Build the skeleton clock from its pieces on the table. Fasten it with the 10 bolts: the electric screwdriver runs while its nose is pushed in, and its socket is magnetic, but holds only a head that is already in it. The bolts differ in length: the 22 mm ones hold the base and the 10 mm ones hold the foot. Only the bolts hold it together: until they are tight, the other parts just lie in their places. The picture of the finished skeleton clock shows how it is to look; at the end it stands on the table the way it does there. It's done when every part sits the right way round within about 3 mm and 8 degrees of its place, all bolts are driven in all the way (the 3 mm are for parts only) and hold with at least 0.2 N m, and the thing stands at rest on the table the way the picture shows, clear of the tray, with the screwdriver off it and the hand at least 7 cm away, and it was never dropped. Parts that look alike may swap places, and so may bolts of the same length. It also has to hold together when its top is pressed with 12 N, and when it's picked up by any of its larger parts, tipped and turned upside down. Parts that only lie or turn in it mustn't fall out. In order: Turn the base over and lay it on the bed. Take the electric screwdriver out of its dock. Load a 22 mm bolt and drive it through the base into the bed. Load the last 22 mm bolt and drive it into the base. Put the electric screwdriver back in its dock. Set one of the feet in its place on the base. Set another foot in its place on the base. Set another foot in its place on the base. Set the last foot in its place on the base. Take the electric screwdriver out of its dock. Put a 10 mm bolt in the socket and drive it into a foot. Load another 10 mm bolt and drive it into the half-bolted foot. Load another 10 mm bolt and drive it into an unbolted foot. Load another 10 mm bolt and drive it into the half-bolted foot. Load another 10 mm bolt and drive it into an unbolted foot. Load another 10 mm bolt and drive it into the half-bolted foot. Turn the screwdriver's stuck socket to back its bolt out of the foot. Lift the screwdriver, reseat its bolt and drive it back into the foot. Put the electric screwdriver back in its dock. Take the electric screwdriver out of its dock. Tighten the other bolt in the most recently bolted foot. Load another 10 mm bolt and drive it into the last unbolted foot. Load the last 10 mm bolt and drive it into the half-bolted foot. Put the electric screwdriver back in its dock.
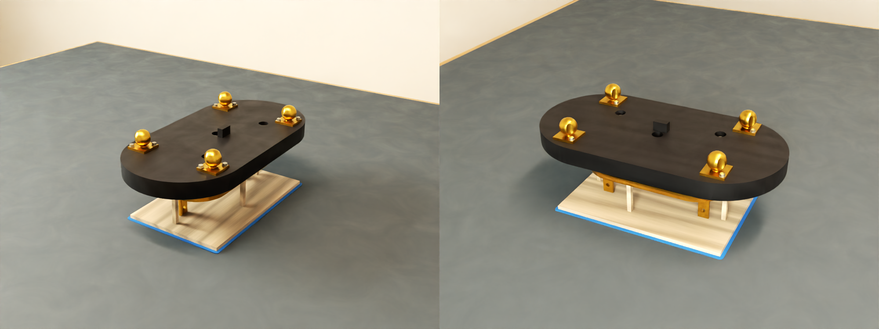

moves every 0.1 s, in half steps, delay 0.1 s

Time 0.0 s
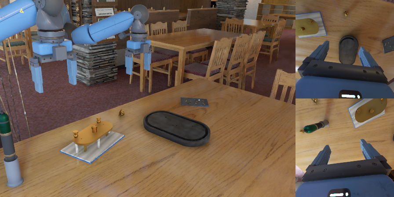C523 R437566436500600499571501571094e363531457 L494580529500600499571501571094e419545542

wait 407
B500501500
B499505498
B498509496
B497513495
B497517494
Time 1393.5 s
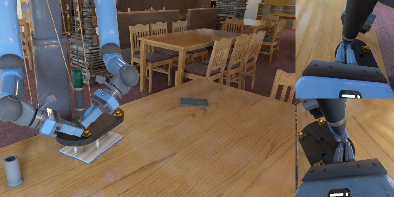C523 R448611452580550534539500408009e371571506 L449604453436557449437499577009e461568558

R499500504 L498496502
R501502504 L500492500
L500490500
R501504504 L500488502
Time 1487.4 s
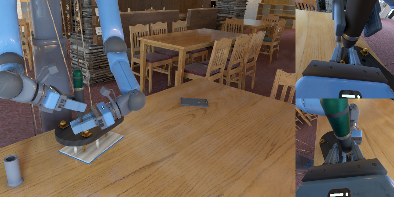C523 R449588454570547553559502420041e376568496 L441606449412529462460499592024e468558541

hold
hold
hold
hold
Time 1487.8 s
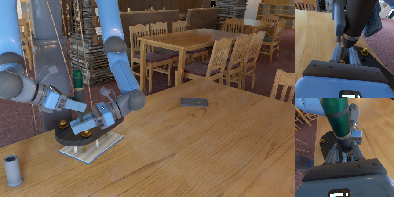C523 R449588454570547553559502420041e376568496 L441606449412529462460499592024e468558540

hold
hold
hold
hold
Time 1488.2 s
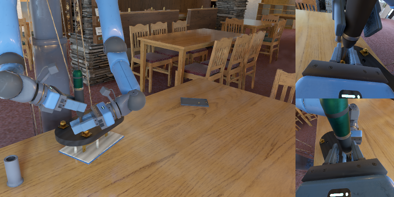C523 R449588454570547553559502420041e376568496 L441606449412529462460499592024e468558540

hold
hold
hold
hold
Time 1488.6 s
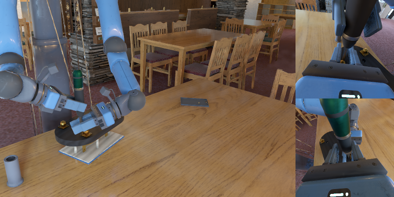C523 R449588454570547553559502420041e376568496 L441606449412529462460499592024e468558540

hold
hold
hold
hold
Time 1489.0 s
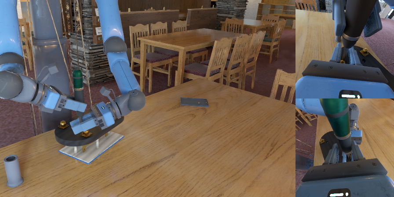C523 R449588454570547553559502420041e376568496 L441606449412529462460499592024e468558540

hold
hold
hold
hold
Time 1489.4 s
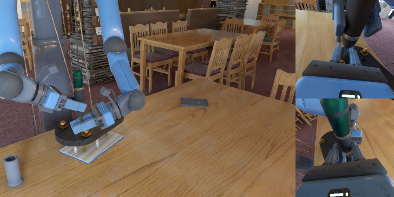C523 R449588454570547553559502420041e376568496 L441606449412529462460499592024e468558540

hold
hold
hold
hold
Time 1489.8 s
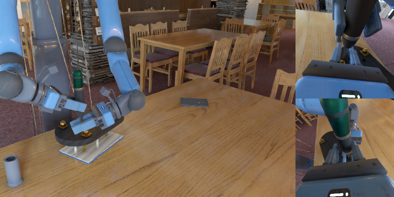C523 R449588454570547553559502420041e376568496 L441606449412529462460499592024e468558540

hold
hold
hold
hold
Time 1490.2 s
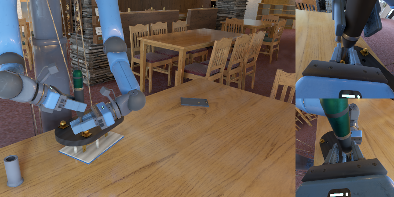C523 R449588454570547553559502420041e376568496 L441606449412529462460499592024e468558540

hold
hold
hold
hold
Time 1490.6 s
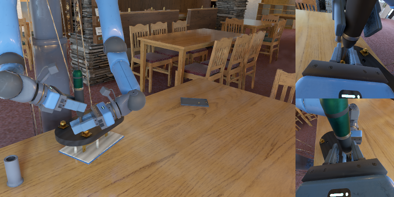C523 R449588454570547553559502420041e376568496 L441606449412529462460499592024e468558540

hold
hold
hold
hold
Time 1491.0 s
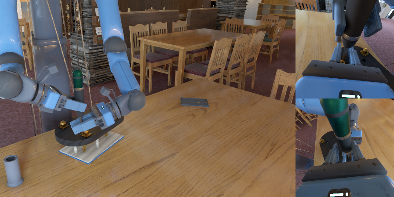C523 R449588454570547553559502420041e376568496 L441606449412529462460499592024e468558540

R497500507
R501500504
R502502500
R502502500
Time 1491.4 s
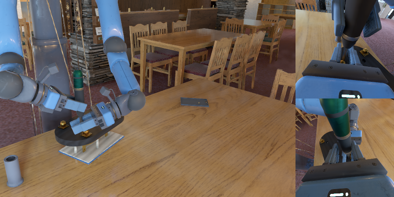C523 R449588454570547553560502420040e376567496 L441606449412529462460499592024e468558540

R502502498
R503500495
R503500495
hold
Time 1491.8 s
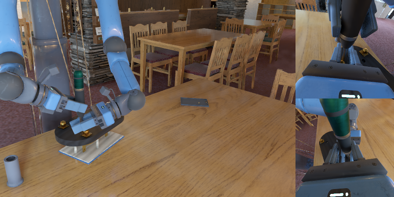C523 R450588453570547554560502420040e377567495 L441606449412529462460499592024e468558541

hold
hold
hold
hold
